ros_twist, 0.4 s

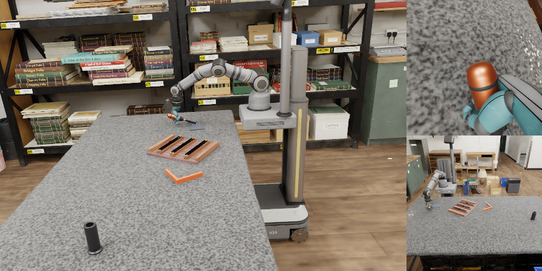R 579 -43 25, -24 50 -83, 44 -71 -55, 0, tips 12 28 101, 17 34 102, 4 36 101. Base. Camera 358 2042 743, 3 -93 -36, -100 -1 -6

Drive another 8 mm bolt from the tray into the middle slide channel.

twist: {linear: {x: -0.022, y: -0.004, z: 0.000}, angular: {x: 0.00, y: 0.00, z: 0.00}}
gripper: {position: 0.000}
thumb: {thumb_x: 0.000, thumb_y: 0.000, thumb_z: 0.000}
index: {index_x: 0.000, index_y: 0.000, index_z: 0.000}
middle: {middle_x: 0.000, middle_y: 0.000, middle_z: 0.000}
cmd_vel: {linear: {x: 0.000, y: 0.000}, angular: {z: 0.000}}
